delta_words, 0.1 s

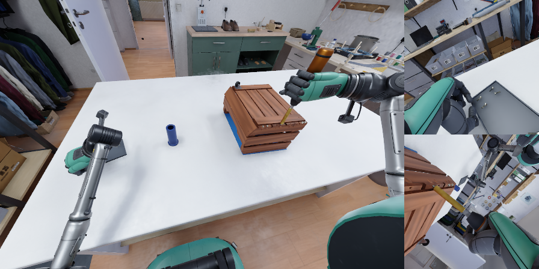R 268 195 411, -49 12 87, -86 14 -50, 0, tips 34 64 102, 20 39 66, 5 37 66, -10 34 62, -22 32 59. L -391 459 259, -19 97 17, 93 12 34, 1, tips 17 -35 107, 18 -59 108, 7 -44 74, -10 -40 66, -21 -39 59. Base. Head -14 37. Camera 1243, 3 74 68, 100 -4 0

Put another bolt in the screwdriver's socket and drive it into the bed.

R up 1 near 1 tipaway 0t500500500i501508490m500509492r499510493l500508489 L right 0 close 1t500500500i500500500m500500500r500500500l500500500 B500500500
